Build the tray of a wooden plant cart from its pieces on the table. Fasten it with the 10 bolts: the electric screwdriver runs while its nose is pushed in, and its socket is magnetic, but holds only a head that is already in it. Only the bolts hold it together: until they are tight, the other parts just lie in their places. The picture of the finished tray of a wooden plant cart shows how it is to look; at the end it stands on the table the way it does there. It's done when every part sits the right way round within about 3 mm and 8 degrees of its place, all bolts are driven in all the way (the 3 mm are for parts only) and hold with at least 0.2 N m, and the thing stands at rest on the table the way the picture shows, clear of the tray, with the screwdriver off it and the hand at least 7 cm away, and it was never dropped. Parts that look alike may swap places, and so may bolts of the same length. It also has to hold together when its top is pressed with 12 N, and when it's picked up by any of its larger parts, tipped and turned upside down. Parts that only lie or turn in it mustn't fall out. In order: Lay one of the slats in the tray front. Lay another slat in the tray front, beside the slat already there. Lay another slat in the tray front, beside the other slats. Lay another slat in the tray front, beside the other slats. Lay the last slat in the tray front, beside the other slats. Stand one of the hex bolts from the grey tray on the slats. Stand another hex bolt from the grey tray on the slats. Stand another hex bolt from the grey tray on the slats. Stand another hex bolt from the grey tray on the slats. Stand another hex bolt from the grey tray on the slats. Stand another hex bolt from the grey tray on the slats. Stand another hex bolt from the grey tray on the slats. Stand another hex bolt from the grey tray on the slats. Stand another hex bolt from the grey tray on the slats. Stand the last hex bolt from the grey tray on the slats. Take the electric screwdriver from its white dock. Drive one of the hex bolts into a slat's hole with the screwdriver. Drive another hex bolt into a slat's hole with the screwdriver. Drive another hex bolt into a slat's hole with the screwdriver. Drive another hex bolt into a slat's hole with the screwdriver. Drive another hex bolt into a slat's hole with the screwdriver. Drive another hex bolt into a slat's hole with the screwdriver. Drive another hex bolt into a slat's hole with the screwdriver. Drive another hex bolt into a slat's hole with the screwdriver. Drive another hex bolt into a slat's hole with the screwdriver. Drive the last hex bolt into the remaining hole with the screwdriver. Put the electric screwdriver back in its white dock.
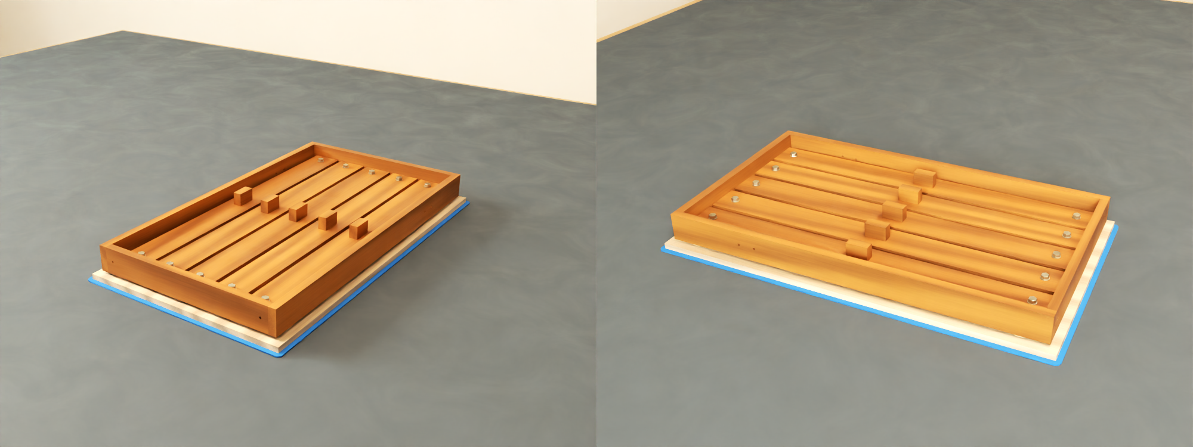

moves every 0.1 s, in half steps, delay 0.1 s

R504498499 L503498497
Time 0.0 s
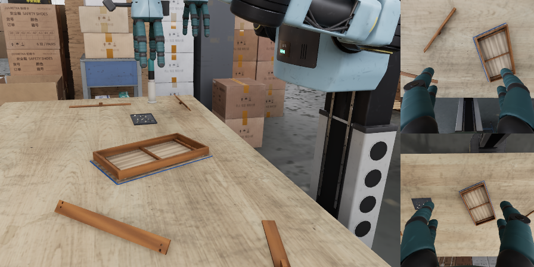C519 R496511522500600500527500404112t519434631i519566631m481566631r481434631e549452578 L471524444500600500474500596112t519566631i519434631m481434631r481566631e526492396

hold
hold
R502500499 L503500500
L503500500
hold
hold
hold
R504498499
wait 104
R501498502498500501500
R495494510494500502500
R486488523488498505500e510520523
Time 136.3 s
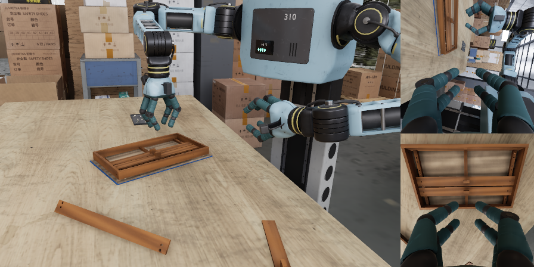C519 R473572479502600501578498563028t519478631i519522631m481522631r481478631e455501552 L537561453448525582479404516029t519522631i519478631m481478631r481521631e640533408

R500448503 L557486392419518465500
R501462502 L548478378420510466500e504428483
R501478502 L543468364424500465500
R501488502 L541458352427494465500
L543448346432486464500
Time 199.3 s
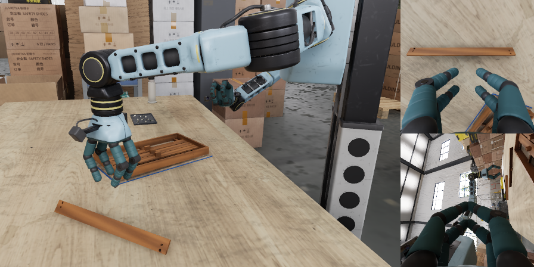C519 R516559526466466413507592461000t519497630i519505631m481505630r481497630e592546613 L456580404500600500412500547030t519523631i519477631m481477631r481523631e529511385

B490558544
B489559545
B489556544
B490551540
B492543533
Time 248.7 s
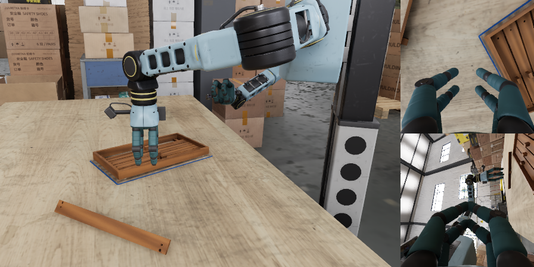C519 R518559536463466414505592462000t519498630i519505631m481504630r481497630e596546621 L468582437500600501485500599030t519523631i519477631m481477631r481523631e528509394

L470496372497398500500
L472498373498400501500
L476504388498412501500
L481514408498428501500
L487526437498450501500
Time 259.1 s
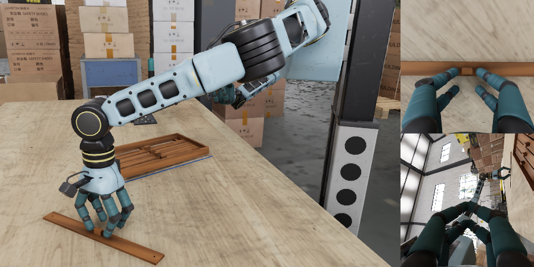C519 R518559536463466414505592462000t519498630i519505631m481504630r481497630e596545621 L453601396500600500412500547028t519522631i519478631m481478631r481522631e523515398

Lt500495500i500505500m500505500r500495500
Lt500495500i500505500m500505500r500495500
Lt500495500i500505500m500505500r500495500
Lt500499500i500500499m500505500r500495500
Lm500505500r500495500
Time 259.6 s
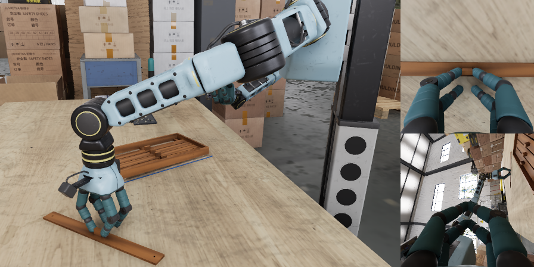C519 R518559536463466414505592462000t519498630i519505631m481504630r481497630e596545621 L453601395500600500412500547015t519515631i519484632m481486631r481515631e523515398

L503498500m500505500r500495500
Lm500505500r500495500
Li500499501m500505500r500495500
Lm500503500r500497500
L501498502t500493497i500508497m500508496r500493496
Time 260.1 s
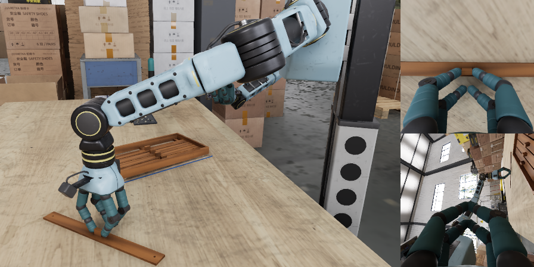C519 R518559536463466414505592462000t519498630i519505631m481504630r481497630e596545621 L453601395500600500412500547016t519515631i519483631m481492631r481508631e523515397

Lt500487495i500518493m500516491r500484491
Lt500484493i500523489m500522487r500479487
Lt500486494m500520488
Lr500480489
L501496502
L501490502i500522490
L502482506
L503468519
L503458537500498500500
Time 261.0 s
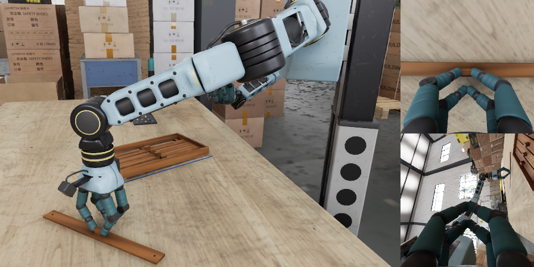C519 R518559536463466414505592462000t519498630i519505631m481504630r481497630e596545621 L453600395500600500412500547012t519512630i519484630m481495630r481505630e523514397

L504450563500496500500
L508448586500494500500
L511450607500494500500
L513450621500492500500
L514452631500492500500
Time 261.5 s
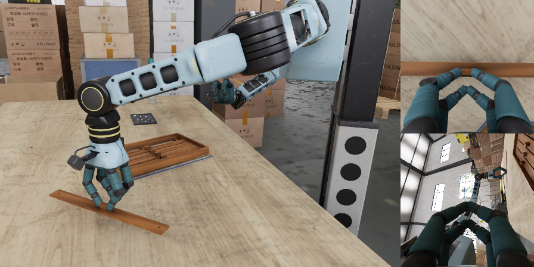C519 R518559536463466414505592462000t519498630i519505631m481504630r481497630e596545621 L454591407500600499411500545012t519512630i519484630m481495630r481505630e526511395

L512452635502490499500
L511452637502492499500
L510450632502492499500e464500523
L511450631502492499500
L513448630502492499500
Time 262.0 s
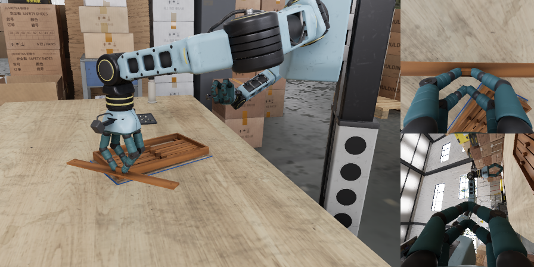C519 R518559536463466414505592462000t519498630i519505631m481504630r481497630e596545621 L456582433500600499408500540012t519512630i519484630m481495630r481505630e523511397

L515448633500492500500
L516446637500492500500
L516444640500490500500
L516444640502490499500e438500560
L518444639503492500500
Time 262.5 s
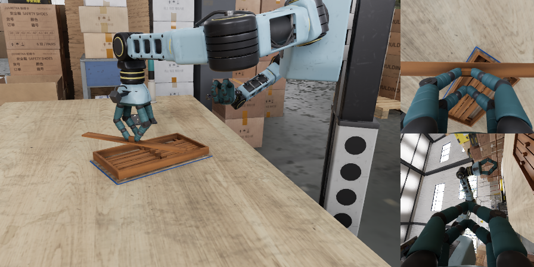C519 R518559536463466414505592462000t519498630i519505631m481504630r481497630e596545621 L459572458500600499406501534012t519512630i519484630m481495630r481505630e513512405

L519446637500492500500
L516446637500492500500
L515448636500492500500
L512452633501492502500
L514454628503492500500
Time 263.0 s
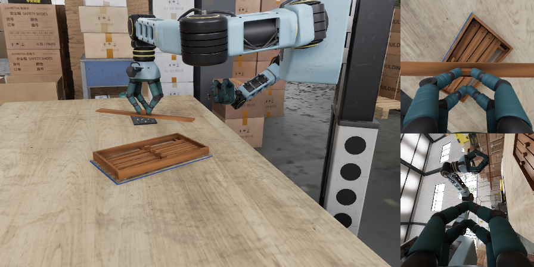C519 R518559536463466414505592462000t519498630i519505631m481504630r481497630e596546621 L462562485500600499404501529012t519512630i519484630m481495630r481505630e501511420

L514452628503492500500
L515448630502492499500
L514446634500490500500
L515448636
L515452636501492502500
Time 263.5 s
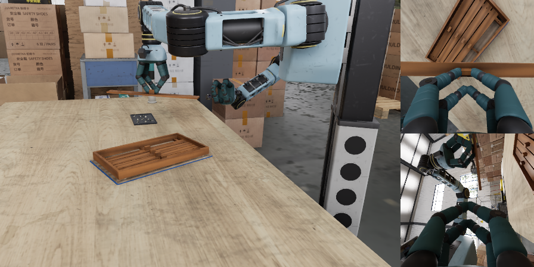C519 R518559536463466414505592462000t519498630i519505631m481504630r481497630e597546621 L465553511501600499403501523012t519512630i519484630m481495630r481505630e493509441

L520460632501494502500
L520470623501494502500
L522480613
L522488601
L523496587
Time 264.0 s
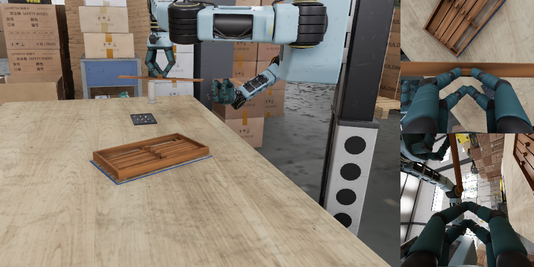C519 R518559536463466414505592461000t519498630i519505631m481504630r481497630e597546621 L468545536501600498402502519012t519512630i519484630m481495630r481505630e493504465

L518498566
L515500545
L508500525
hold
L501500502501500502500
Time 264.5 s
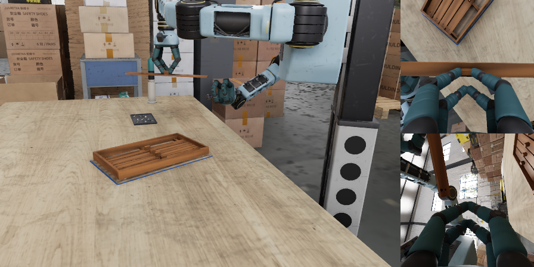C519 R518559536463466414505592461000t519498630i519505631m481504630r481497630e597546621 L472545550501600499402501518012t519512630i519484630m481495630r481505630e497502478

hold
L503498497
hold
hold
Li500522490
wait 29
Lt500487495
hold
hold
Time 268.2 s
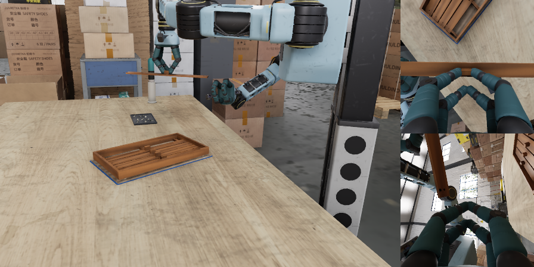C519 R518559536463466414505592461000t519498630i519505631m481504630r481497630e597546621 L472545550500600499402501518012t519512630i519484630m481495630r481505630e497502478

hold
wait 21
L499498490
L497498479
L490500455
L483502429
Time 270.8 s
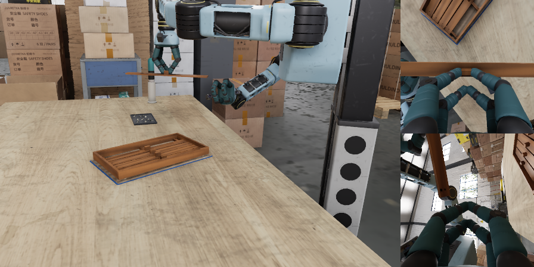C519 R518559536463466414505592461000t519498630i519505631m481504630r481497630e597546621 L471545549500600499402500519012t519512630i519484630m481495630r481505630e496502478

L475506405500496500500
L466514386500492500500
L464530383500480500500
L463550388499466498500
R505500496504498499500 L463576400499448498500
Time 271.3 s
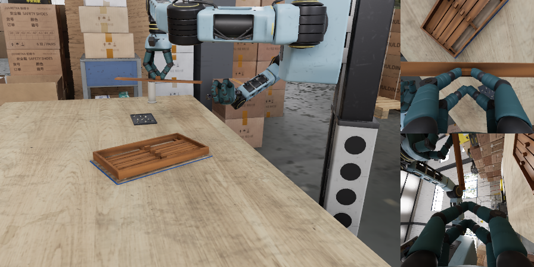C519 R518559536463466414505592462000t519498630i519505631m481504630r481497630e597546621 L465548530500600500401500513012t519512630i519484630m481495630r481505630e493504461

R510500496511492498500 L459600414499432498500
R520500496527482498500t500509495i500482490m500484491r500516491 L457616421500422500500
R534500497544472496500t500496499i500497496m500499497r500501497 L458620425500416500500
R546500505561462497500t500483501i500513500m500514500r500485500 L462616429500420500500
R556504515575456498500t500480501i500518501m500518501r500480501 L467612438500430500500
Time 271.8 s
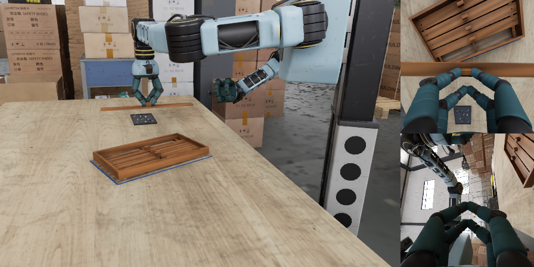C519 R521559535471480406510597476000t519495630i519505630m481506630r481496630e595542625 L457568514501600500406501466012t519512630i519484630m481495630r481505630e493513447

R554504538585456503500 L475600450498446501500
R547504560590458506500r500490501 L482584465498462501500
R530500586593464509500 L492560478498478501500
R513494606591472510500 L496540490
R493488620590480512500m500501500 L500522494501496502500
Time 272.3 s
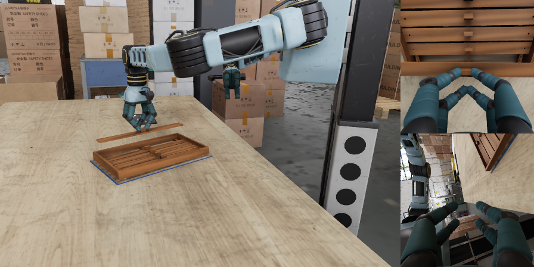C519 R531561544497534406507594534030t519477631i519522631m481522631r481477631e594522634 L452585506501600499421501439012t519512630i519484630m481495630r481505630e495521444

R479480630587490511500 L500512497501498502500
R467472638584498508500
R461460643583506507500
R460450649581512504500
R461438653578518501500e489472502
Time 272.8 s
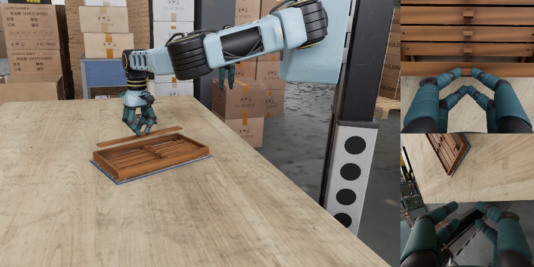C519 R527558570498579439501561579030t519477631i519523631m481523631r481477631e597510636 L452587506501600500422500438012t519512630i519484630m481495630r481505630e495522443

R470430654572522498500
R481424652568526493500
R492422643563528490500
R499420629558526487500
R500430603548522488500
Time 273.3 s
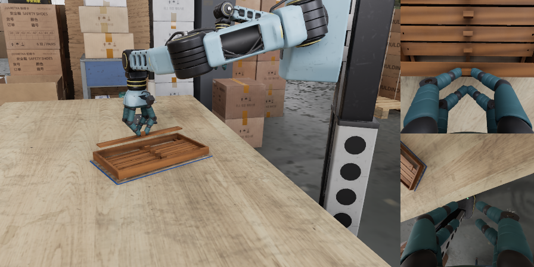C519 R522545601495598480516520597030t519477631i519523631m481523631r481477631e596505636 L452587506501600500422500438012t519512630i519484630m481495630r481505630e496522444

R502446575536518490500 L502498499
R501466547523512493500
R503480524
hold
hold
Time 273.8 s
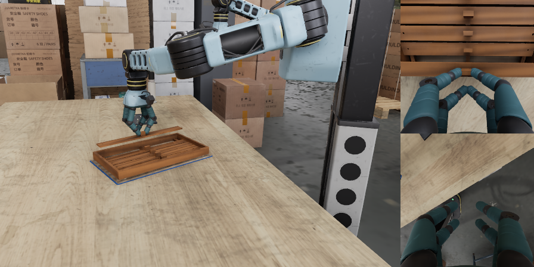C519 R522537614500600499526501597030t519477631i519523631m481523631r481477631e592505636 L452587506501600500422500438012t519512630i519484630m481495630r481505630e496522444

hold
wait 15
L502504496503500497500
L502512496508500491500
L502520493511500488500
L500524494509500489500
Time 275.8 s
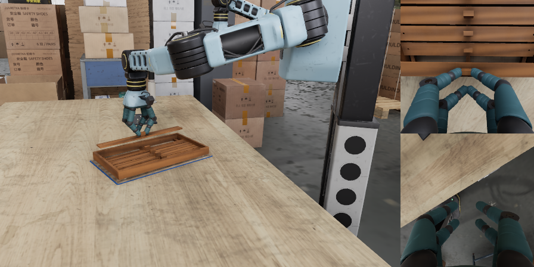C519 R522537614500600500526500596030t519477631i519523631m481523631r481477631e592505636 L452588506502600501422502438012t519512630i519484630m481495630r481505630e496522443

L499524493508500493500
L496520493505500496500
L496516495500500500500
L497514497497500505500
L502514499494500508500
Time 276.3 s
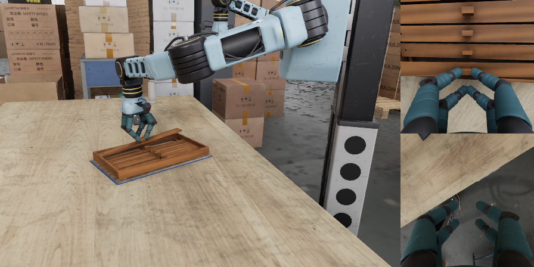C519 R522537614500600500526500596030t519477631i519523631m481523631r481477631e592505636 L451592505508600505422509438012t519512630i519484630m481495630r481505630e496524444

L504514499492500509500t500487494
L504514499494500508500
L504512499494500508500
L503510500
L503508500
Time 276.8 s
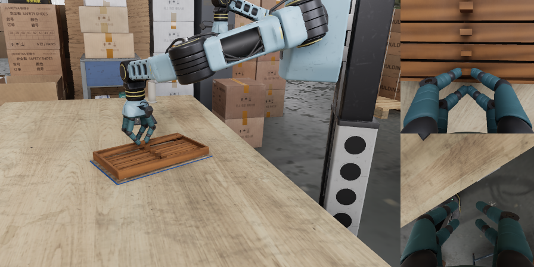C519 R522537614500600500526500596030t519477631i519523631m481523631r481477631e592505636 L451595505502600501422503438011t519512630i519484630m481495630r481505630e496525445

L502508499
L502508499
hold
Lt500488495i500521490m500519489r500481489
Lt500494498i500511497m500509496r500491496
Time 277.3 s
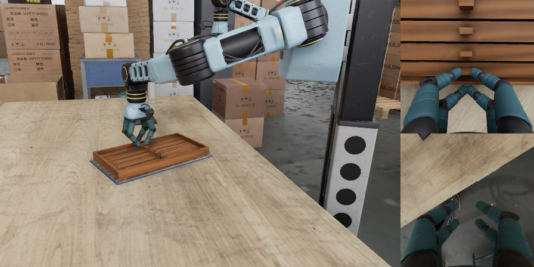C519 R522537614500600500526500596030t519477631i519523631m481523631r481477631e591505636 L451597505501600500422501438011t519512630i519484630m481495630r481505630e497525445

Lt500501500i500499500m500499500r500501500
Lt500502500i500498500m500498500r500502500
Lt500504500i500496500m500496500r500504500
Lt500509500i500491500m500486500r500513500
Lt500509500i500490500r500513500
Li500490500m500489500
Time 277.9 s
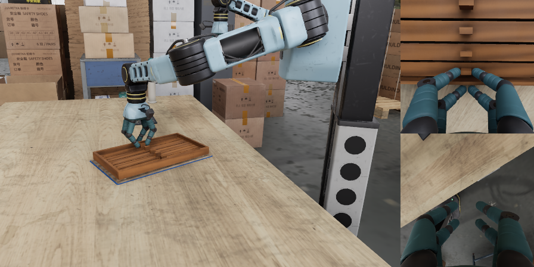C519 R522537614500600500526500596030t519477631i519523631m481523631r481477631e591505636 L451597505501600500422501438021t519517631i519480631m481489631r481511630e497526445

Li500495500r500506500
L503496497i500503500
L503492497i500506500
L503478497t500499500i500506500
L503460497
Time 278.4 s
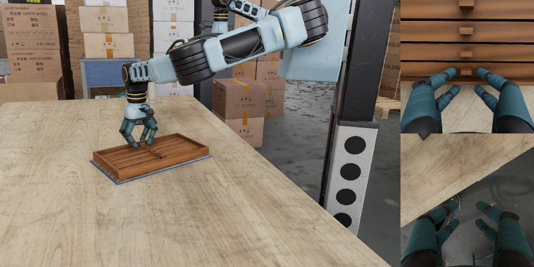C519 R522537614500600500526500596030t519477631i519523631m481523631r481477631e592505636 L451597505501600500422501438033t519523630i519474631m481478631r481522631e497525445

L502448499
L502446499
L503458500
hold
L502488499
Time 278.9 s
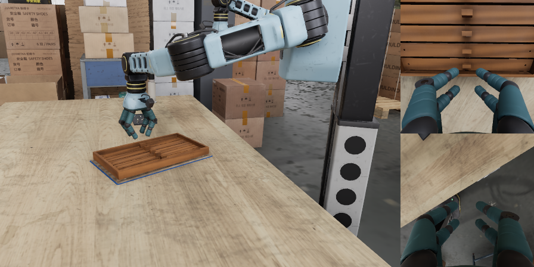C519 R522537614500600500526500596030t519477631i519523631m481523631r481477631e592505636 L451589505501600500422501438028t519522630i519478631m481478631r481522631e496522443

hold
hold
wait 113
R502500499
R500506503500502500500 L503490497
R497514508500506500500t500496500i500504500m500504500r500496500 L503478497500502500500i500499500m500499500r500501500
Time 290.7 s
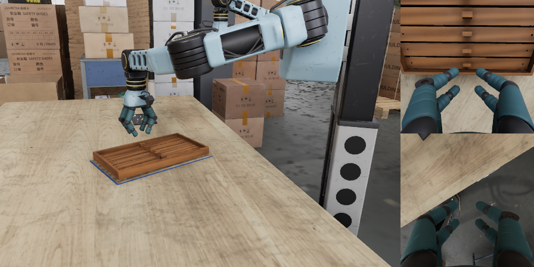C519 R522537614500600500526500596030t519477631i519523631m481523631r481477631e592505636 L451587505501600500422501438028t519522630i519478631m481478631r481522631e496522443

R490534519500516500500t500485500i500516500m500516500r500484500 L506460489500514500500
R482554531500528500500t500474500i500527500m500527500r500473500 L510444478500528500500
R474576546501538502500t500466500i500535500m500535500r500465500 L520434462500550500500
R469590556501544502500t500474500i500530499m500529500r500471499 L526428445500570500500
R467598563503548500500t500485500m500519499r500481499 L534428430500590500500
